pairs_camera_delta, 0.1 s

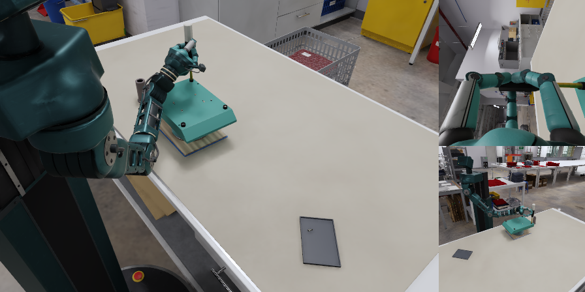R -96 -351 1199, 37 -64 68, -44 52 73, 16, tips 0 -9 144, 6 4 144, -29 17 153. Base. Camera 813, 1 -74 -67

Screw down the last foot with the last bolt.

position x=+0 y=+3 z=+4 rotation rx=-0.5 ry=+0.0 rz=-0.1 grip=-15 thumb thumb_x=+0 thumb_y=+5 thumb_z=-3 index index_x=-13 index_y=-8 index_z=-10 middle middle_x=+39 middle_y=-22 middle_z=-24 | base forward=+0 left=+0 turn_left=+0.0
